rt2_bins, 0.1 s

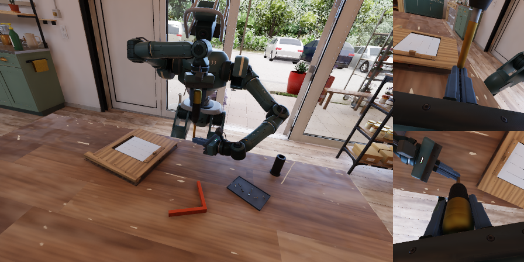R 415 52 283, -1 0 -100, 39 -92 0, 36. L 419 62 103, -34 -93 -16, -94 35 0, 1. Base. Camera 1106 177 563, -85 -14 -51, -21 97 8

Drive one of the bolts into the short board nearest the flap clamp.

0 128 128 128 128 128 128 254 128 128 128 128 128 128 255 128 128 128
